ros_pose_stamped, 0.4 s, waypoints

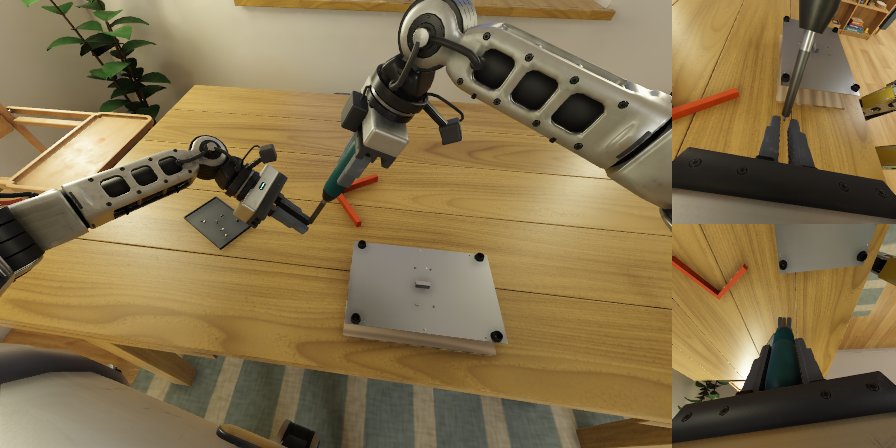R 451 116 254, -2 42 -91, -95 -28 -11, 31. L 445 199 100, 4 -79 -61, -100 -6 0, 12. Base. Head 18 50. Camera 114 24 540, 61 20 -77, 31 -95 0
right_pose: {position: {x: 0.4512, y: 0.1159, z: 0.2536}, orientation: {x: -0.790, y: 0.575, z: 0.133, w: 0.167}}
right_gripper: {position: 0.0309}
left_pose: {position: {x: 0.4451, y: 0.1995, z: 0.1001}, orientation: {x: 0.653, y: -0.617, z: 0.319, w: 0.302}}
left_gripper: {position: 0.0117}
base: {forward: 0.0000, left: 0.0000, turn_left: 0.000}
head: {pan: 0.312, tilt: 0.873}

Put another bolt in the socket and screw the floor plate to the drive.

right_pose: {position: {x: 0.4504, y: 0.1100, z: 0.2695}, orientation: {x: -0.790, y: 0.574, z: 0.134, w: 0.167}}
right_gripper: {position: 0.0209}
left_pose: {position: {x: 0.4453, y: 0.1998, z: 0.1003}, orientation: {x: 0.653, y: -0.618, z: 0.319, w: 0.301}}
base: {forward: 0.0001, left: 0.0001, turn_left: 0.000}
head: {pan: 0.311, tilt: 0.872}
